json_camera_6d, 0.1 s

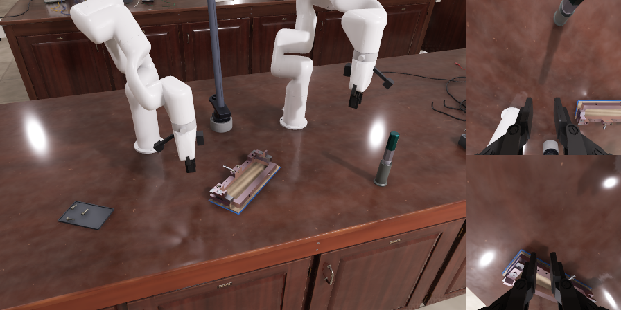R -143 30 1204, 6 80 59, -8 -59 80, 19. L 434 -197 1259, 1 82 58, -55 49 -68, 30. Camera 839, 0 -82 -58
{"right": {"position": [-0.143, 0.030, 1.204], "rotation": [-0.995, 0.092, -0.028, -0.077, -0.589, 0.805], "gripper": 0.019}, "left": {"position": [0.434, -0.197, 1.259], "rotation": [0.837, 0.311, -0.450, -0.547, 0.488, -0.680], "gripper": 0.030}}

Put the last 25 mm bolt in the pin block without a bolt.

{"right": {"position": [-0.192, 0.042, 1.189], "rotation": [-0.953, 0.289, -0.093, -0.250, -0.571, 0.782], "gripper": 0.019}, "left": {"position": [0.434, -0.197, 1.259], "rotation": [0.837, 0.311, -0.450, -0.547, 0.488, -0.680], "gripper": 0.030}}
